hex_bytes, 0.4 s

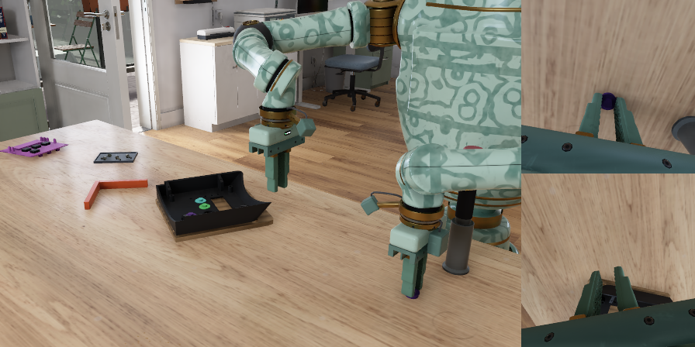R 31 390 938, 0 100 0, -67 0 -75, 18. L 255 503 756, 0 100 0, 66 0 75, 19. Base. Camera 1284, 0 37 93, 100 0 0

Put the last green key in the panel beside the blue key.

800800800800800800D527FD7FD801800800800FFF800800800
